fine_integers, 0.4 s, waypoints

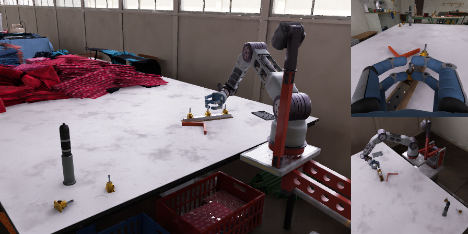R 853 -53 84, -18 95 -25, 98 19 3, 7, tips 18 -12 130, 18 11 131, -18 11 131, -18 -12 131. Base. Camera -363 1299 635, 70 -63 -33, -66 -75 2
85287,-5347,8404,-12181,-15068,-9777,685,1813,-1152,13028,1842,1134,13053,-1842,1119,13087,-1842,-1178,13077,0,0,0

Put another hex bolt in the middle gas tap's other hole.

85279,-5349,12117,-12259,-14986,-9715,668,1812,-1260,13031,1842,1290,13050,-1842,1275,13084,-1842,-1284,13074,0,14,0
